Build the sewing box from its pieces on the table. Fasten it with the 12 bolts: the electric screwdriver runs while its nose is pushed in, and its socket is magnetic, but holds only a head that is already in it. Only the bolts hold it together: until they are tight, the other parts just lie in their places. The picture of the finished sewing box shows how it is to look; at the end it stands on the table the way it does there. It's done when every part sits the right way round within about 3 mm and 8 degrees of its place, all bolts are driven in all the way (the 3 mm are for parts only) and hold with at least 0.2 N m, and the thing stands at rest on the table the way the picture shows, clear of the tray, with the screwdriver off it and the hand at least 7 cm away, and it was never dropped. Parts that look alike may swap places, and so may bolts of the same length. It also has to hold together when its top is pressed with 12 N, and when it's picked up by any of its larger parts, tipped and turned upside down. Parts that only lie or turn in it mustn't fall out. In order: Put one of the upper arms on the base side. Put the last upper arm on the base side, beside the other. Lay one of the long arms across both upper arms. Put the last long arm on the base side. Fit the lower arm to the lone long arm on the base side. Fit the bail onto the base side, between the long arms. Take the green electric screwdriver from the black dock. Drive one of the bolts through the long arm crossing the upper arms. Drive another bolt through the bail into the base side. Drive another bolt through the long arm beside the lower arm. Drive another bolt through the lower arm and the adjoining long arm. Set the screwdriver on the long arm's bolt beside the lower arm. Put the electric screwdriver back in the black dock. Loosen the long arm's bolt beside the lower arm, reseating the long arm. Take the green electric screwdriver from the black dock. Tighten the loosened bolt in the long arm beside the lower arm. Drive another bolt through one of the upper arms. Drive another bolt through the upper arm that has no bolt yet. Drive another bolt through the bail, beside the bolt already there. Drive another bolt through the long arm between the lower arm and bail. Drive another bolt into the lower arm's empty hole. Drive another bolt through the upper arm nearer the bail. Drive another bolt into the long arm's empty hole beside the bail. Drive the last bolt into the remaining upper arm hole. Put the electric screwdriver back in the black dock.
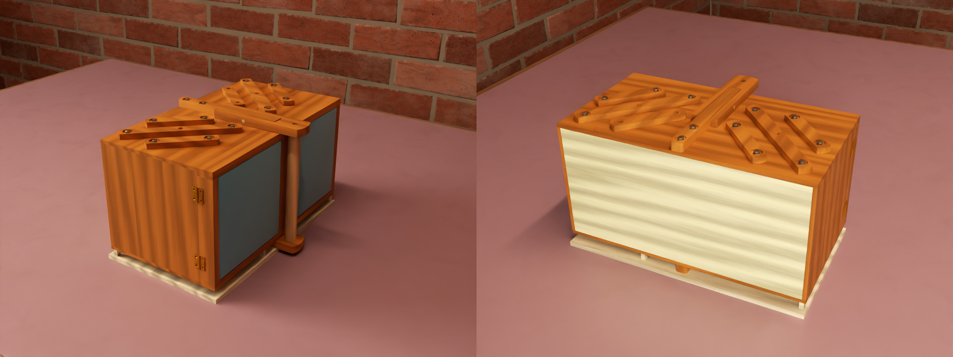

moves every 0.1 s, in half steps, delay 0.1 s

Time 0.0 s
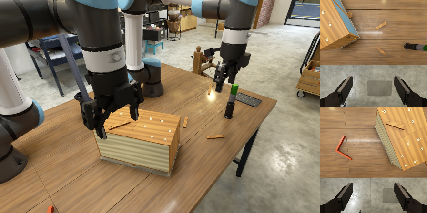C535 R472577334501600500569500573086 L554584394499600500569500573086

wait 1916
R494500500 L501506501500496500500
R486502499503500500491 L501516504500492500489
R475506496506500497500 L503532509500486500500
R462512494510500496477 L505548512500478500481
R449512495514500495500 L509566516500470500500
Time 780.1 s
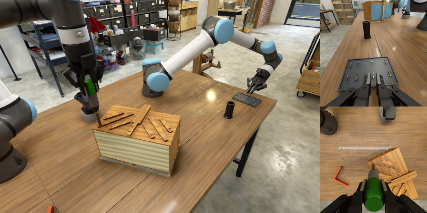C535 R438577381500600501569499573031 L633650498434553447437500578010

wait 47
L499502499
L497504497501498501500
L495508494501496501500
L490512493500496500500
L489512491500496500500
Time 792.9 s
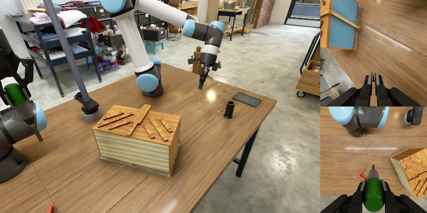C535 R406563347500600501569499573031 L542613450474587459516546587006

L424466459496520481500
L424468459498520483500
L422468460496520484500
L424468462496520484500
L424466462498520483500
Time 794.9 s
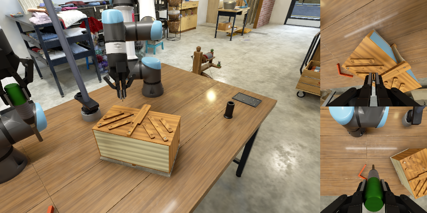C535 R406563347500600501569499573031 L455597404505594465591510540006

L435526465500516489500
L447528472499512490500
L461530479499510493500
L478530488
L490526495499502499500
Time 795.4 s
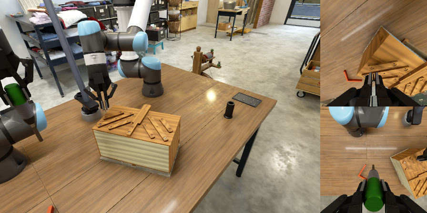C535 R406563347500600501569499573031 L440605396511593465596500529006

L499518499
L501510499
hold
hold
hold
hold
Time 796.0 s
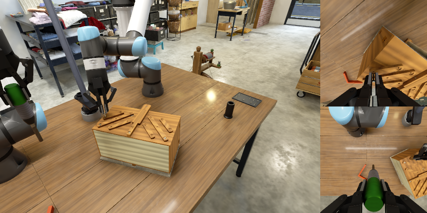C535 R406563347500600501569499573031 L440608395511593464596500529006

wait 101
L500502500
hold
L499504501
L499506501
L501506501
L501506501
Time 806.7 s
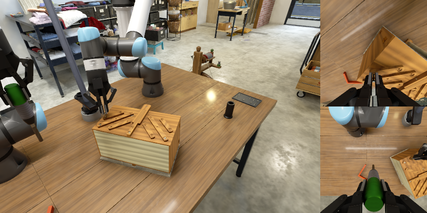C535 R406563347500600501569499573031 L439609396511593464596500529006

hold
L500502500
L500502500
L500504500
hold
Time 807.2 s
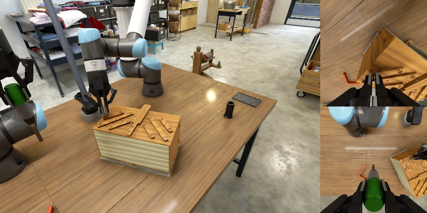C535 R406563347500600501569499573031 L440610396511593464596500529006

hold
hold
hold
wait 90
L500502500
hold
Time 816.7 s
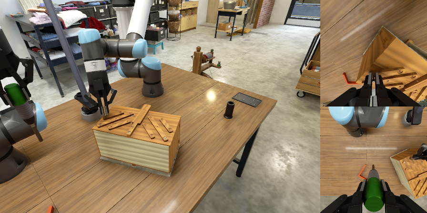C535 R406563347500600501569499573031 L440610396511593464596500529006

L500502500
R503498503 L500500500500500500504
R507500507
R515500516
R524500529
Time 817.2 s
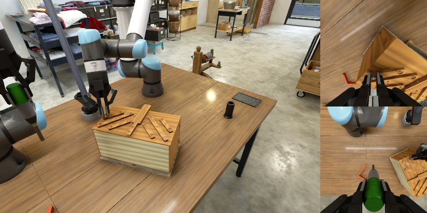C535 R407563349500600501569499573031 L440610396511593464596500529010

R535500541
R542500551
R546500558 L499500501
R550502563 L499498501
R551502564 L500490503
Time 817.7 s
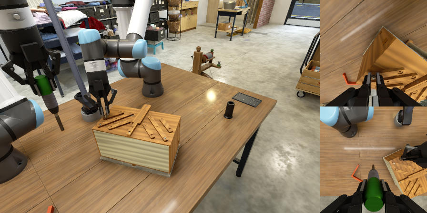C535 R418563362500600501569500573031 L439610396511593464596500529010

R553502566 L501482504
R555506566 L507476507501500501500
R554508562 L518474513504496502500
R550510560 L533472521507492502500
R547508557 L548476529510488505500
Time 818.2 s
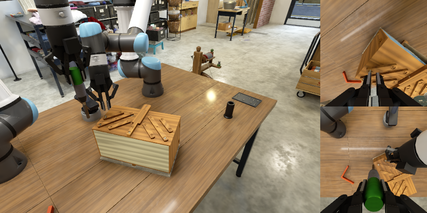C535 R432565379500600501569500573031 L442605398511593466595500531010

R541510550 L562482535511486506500
R531516539 L572492540514482506500
R522520526 L578498543515480505500
R512520516 L583500546517480506500
R507514507 L583500546515480508500
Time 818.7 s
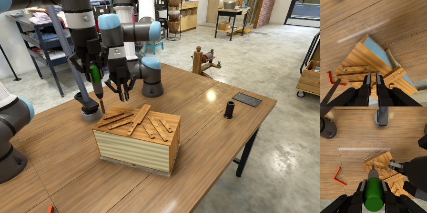C535 R441570390500600501569499573031 L461601409510597478589501545010

R503510503 L580502543515478508500
R501506501 L581502540517478509500
L581502540515478510500
L581502540514478509500
L579504541512478510500
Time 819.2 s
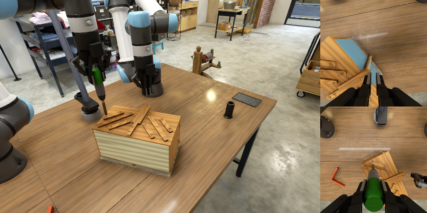C535 R442572391500600502569499573031 L483602420503600492578503562010

L580506543514478512500
L579508541514480512500
L579510541511478512500
L578516543511478512500
L578522543511478512500
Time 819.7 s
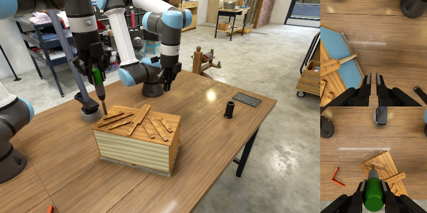C535 R442572391500600502569499573031 L507604433490599502562504579010

L580524543509478513500
L580524543509478513500
L579524541509476513500
L579526541508476514500
L578526540508478514500
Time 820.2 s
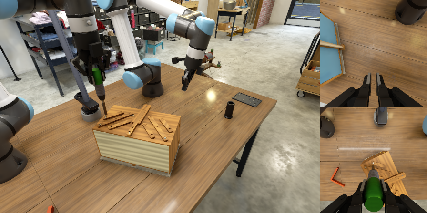C535 R442572391500600502569499573031 L528611444475597506542506591010

L576524538508476514500
L576524538506476516500
L576526535504476516500
L576528535504476516500
L575528537504476516500
